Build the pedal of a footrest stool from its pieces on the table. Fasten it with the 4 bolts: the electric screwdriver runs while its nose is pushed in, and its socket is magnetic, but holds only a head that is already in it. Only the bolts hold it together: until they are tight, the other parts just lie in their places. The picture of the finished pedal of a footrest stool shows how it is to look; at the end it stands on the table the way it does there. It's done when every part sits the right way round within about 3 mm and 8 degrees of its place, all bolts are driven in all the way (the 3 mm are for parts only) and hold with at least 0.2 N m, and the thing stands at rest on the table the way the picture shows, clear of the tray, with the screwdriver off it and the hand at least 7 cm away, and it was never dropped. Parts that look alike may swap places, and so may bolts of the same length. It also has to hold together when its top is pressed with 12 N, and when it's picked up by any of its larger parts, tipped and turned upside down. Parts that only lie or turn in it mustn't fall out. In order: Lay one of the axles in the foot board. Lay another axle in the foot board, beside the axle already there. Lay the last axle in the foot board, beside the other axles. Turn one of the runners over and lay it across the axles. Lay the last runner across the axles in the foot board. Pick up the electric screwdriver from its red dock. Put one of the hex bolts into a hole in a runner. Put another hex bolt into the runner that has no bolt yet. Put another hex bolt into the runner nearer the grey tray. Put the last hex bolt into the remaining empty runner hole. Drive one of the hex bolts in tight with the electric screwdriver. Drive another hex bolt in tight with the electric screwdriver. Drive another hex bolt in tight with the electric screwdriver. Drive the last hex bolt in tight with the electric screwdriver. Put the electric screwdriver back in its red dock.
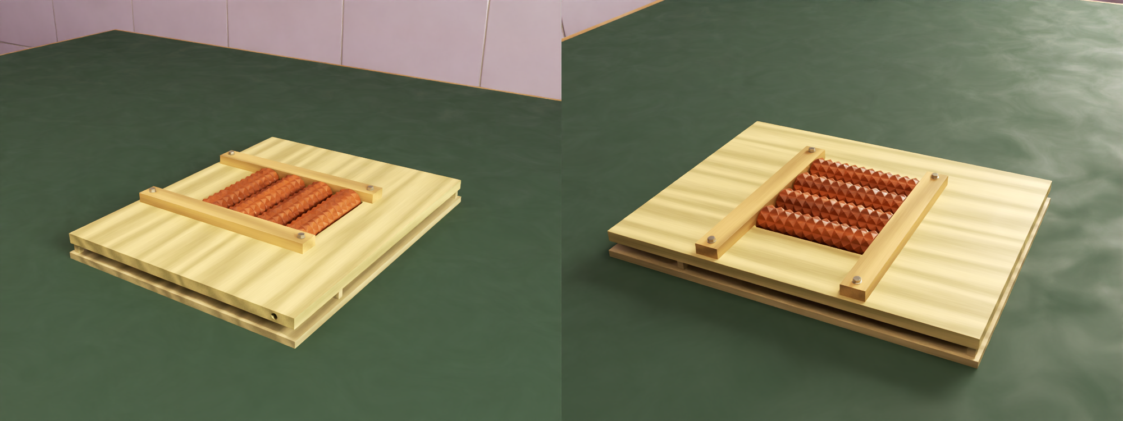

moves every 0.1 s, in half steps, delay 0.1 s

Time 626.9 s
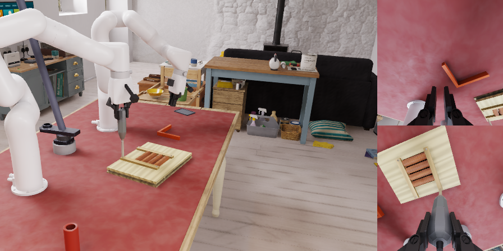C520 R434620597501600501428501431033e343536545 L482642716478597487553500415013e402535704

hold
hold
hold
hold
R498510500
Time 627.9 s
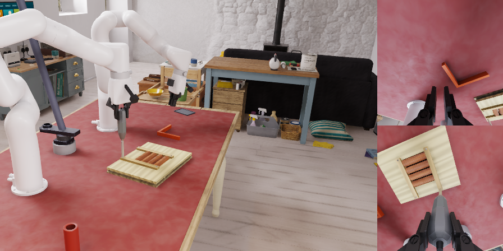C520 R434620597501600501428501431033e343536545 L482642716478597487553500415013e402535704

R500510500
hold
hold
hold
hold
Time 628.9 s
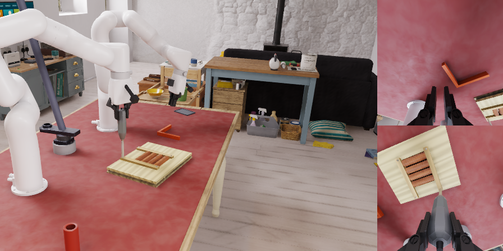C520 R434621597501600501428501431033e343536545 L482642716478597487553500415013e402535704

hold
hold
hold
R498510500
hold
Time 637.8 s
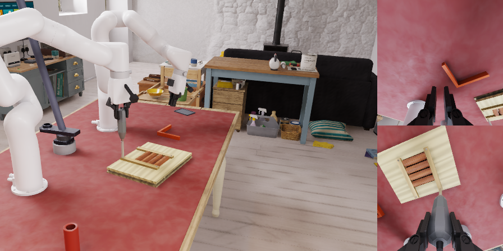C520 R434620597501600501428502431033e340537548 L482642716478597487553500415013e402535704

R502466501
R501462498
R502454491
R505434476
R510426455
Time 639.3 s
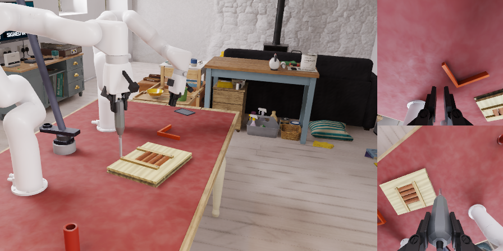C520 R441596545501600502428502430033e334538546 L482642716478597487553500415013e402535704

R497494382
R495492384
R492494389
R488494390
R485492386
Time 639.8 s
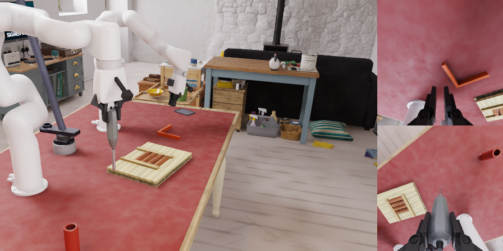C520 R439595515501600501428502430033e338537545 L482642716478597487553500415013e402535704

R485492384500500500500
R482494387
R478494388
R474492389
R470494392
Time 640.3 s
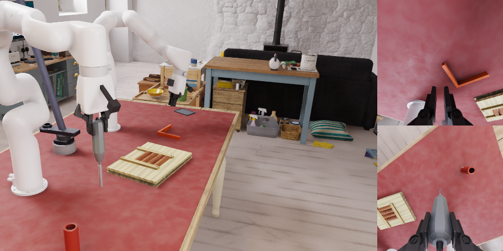C520 R435594488501600502428502430033e344536543 L482642716478597487553500415013e402535704

R468496390
R466498391
R466504399
R471510414
R479520437
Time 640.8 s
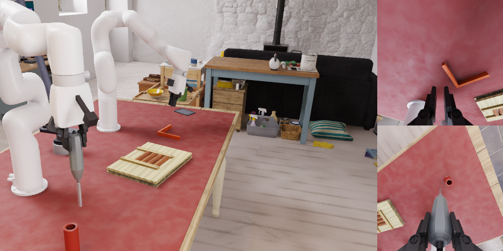C520 R426594458501600502428502430033e356535536 L482642716478597487553500415013e402535704

R490522465
R497514488
hold
hold
hold
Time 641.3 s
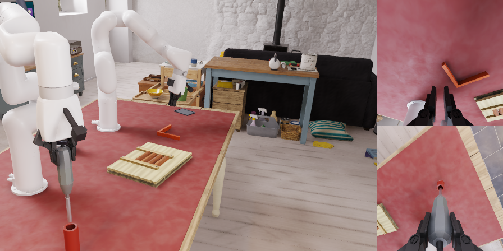C520 R424598451501600501428502431033e358535535 L482642716478597487553500415013e402535704

hold
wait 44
R500506500
R500522500
R498542500
R498558500
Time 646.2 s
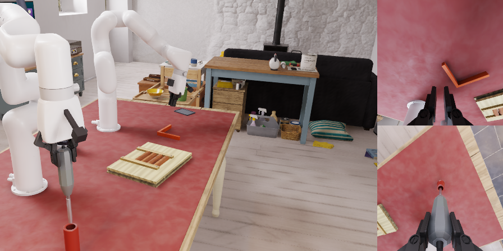C520 R424601451501600501428502430033e358535535 L482642716478597487553500415013e402535704

R500564500
R500566500
R500564500
R498564500
R498556500
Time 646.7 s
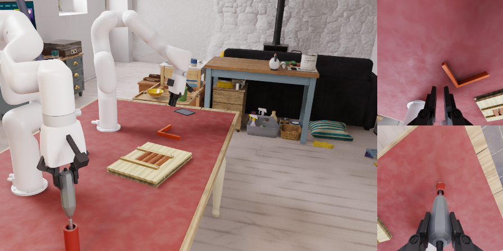C520 R424618451501600502428502431033e361536534 L482642716478597487553500415013e402535704

R498540500
R500526500
R500514500
R500506500
R500500500
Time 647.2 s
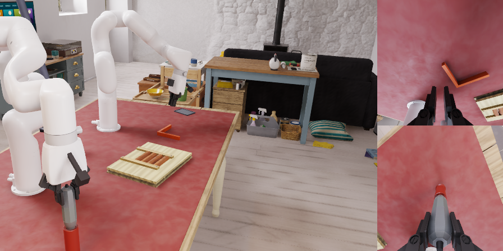C520 R424627451501600501428502430033e362536533 L482642716478597487553500415013e402535704

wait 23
R500502500500500500523
hold
hold
hold
hold
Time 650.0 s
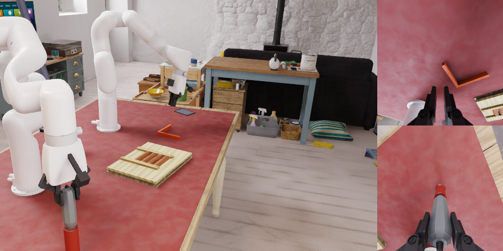C520 R424627451501600501428501430045e363536533 L482642716478597487553500415013e402535704

hold
R500494500
R500482500
R502462500
R500440500
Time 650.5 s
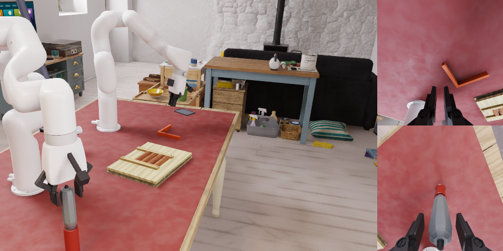C520 R424626451501600501428501431056e362536533 L482642716478597487553500415013e402535704

R500424498
R500420498
R500428500
R500446498
R500466498
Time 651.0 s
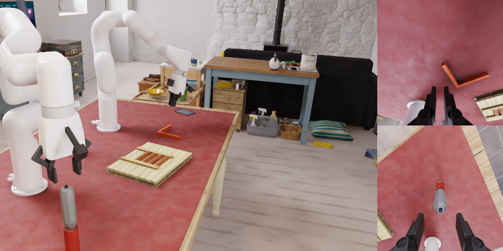C520 R424607451501600501428501430056e358535535 L482642716478597487553500415013e402535704

R500486500
hold
hold
hold
hold
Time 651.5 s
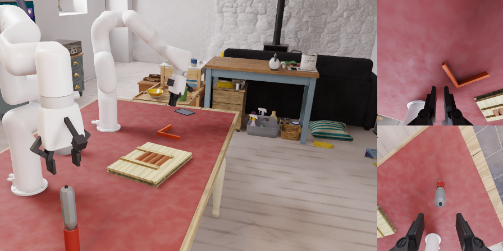C520 R424604451501600501428502430056e359535535 L482642716478597487553500415013e402535704

hold
hold
hold
hold
hold
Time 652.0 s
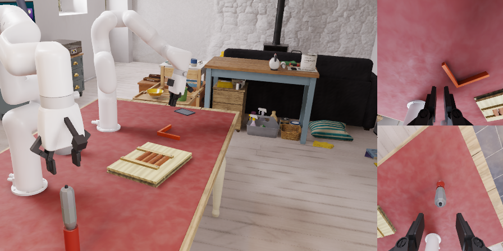C520 R424604451501600501428502430056e359535535 L482642716478597487553500415013e402535704

done
